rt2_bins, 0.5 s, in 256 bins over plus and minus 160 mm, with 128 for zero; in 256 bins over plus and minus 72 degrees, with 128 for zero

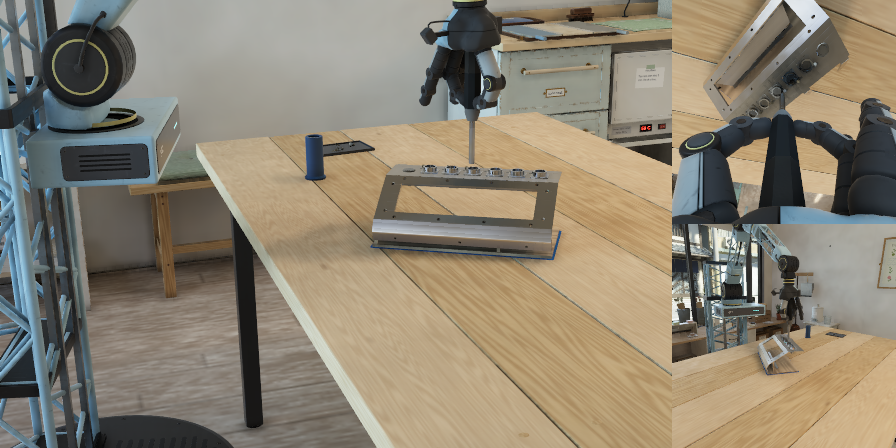R 718 69 230, 3 3 -100, -43 90 2, 21, tips 0 -26 158, 30 106 171, 0 19 160, -30 94 176. Camera 408 -1680 579, 3 95 -31, 100 -4 -3

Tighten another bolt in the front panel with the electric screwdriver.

0 122 130 125 128 128 128 244 128 128 128 128 128 128 128 128 128 128 128 128
